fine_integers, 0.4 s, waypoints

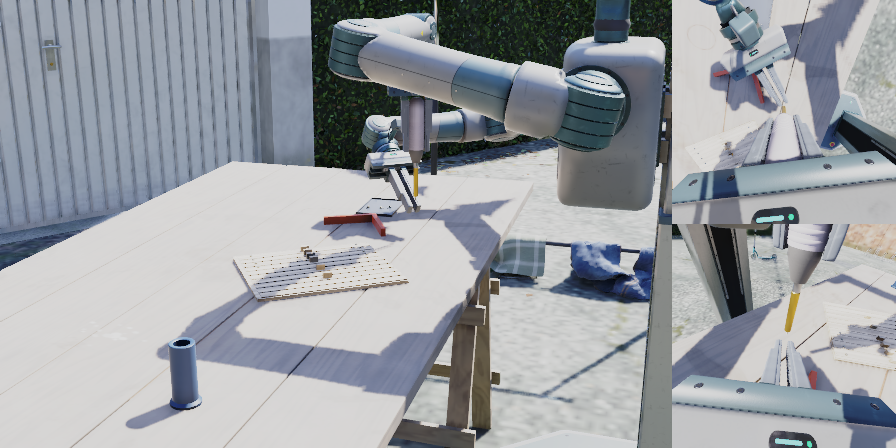R 483 -173 70, -55 65 -53, 76 65 0, 10. L 471 -158 217, 0 0 -100, -92 -40 0, 35. Base. Camera -41 1696 618, 34 -89 -29, -94 -35 -2
48288,-17318,6974,-9103,-19735,-5100,966,47148,-15772,21702,26274,-17177,11,3520,0,0,0

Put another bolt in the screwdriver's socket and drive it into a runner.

51618,-21138,6761,-7776,-21351,-5558,983,49001,-12278,22504,26658,-16604,-10,0,1,-2,2
